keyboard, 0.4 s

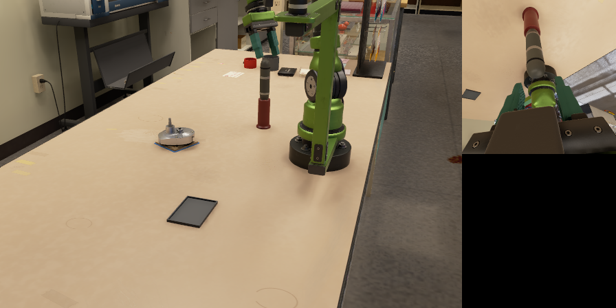R 113 330 1494, 24 90 -37, 84 -1 54, 50. Camera 576, 0 41 91, 100 0 0

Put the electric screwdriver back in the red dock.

> r3
